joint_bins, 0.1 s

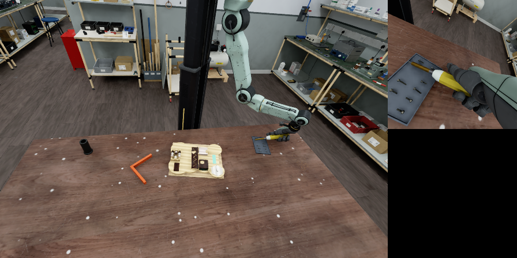R joints 8 20 76 11 -103 -114, 558 -58 768, 10 -40 -91, -30 86 -41, 0, tips 80 115 95, 28 41 85, 6 39 69, -16 37 60. Torso joints 686. Base. Camera 347 -1039 1592, -28 68 -68, 89 45 9

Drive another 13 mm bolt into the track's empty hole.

128 128 129 128 128 128 0 128 128 128 128 128 128 128 128 128 128 128 128 128 128 128 128
